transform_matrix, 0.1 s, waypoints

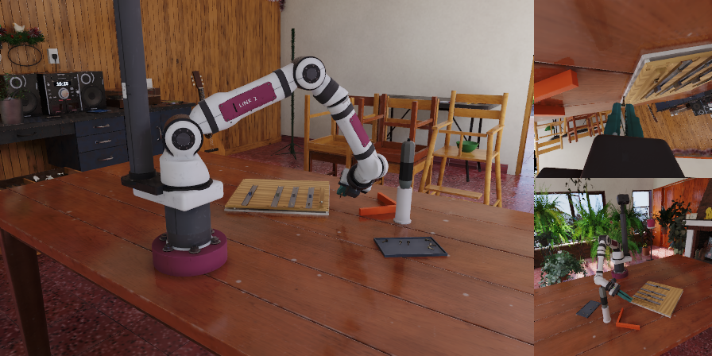R 486 -125 61, 57 63 -53, -54 77 34, 6. Camera -596 -710 457, 75 60 -28, 63 -78 -1
matrix: -0.622 -0.540 0.568 0.486 -0.097 0.772 0.628 -0.125 -0.777 0.335 -0.533 0.061; gripper: 0.006

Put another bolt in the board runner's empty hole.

matrix: -0.393 -0.589 0.706 0.528 -0.092 0.789 0.607 -0.059 -0.915 0.174 -0.365 0.068; gripper: 0.000
